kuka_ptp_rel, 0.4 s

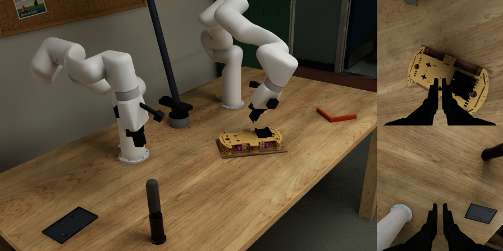R joints 29 -64 -49 148 -39 81 -17, 306 -482 224, 8 8 -99, 37 -93 -4, 10. L joints 87 36 -68 107 45 90 -18, 399 43 140, -46 -9 -88, 30 92 -25, 6. Camera 1227 -1187 815, -63 64 -44, 73 68 -6

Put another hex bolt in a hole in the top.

R: PTP_REL {A1 -0.99, A2 6.86, A3 -11.63, A4 -6.63, A5 -6.30, A6 1.83, A7 -3.80}
L: PTP_REL {A1 4.90, A2 -0.60, A3 -2.27, A4 3.33, A5 -9.63, A6 -6.01, A7 -10.18}
L: GRIP(0.0)
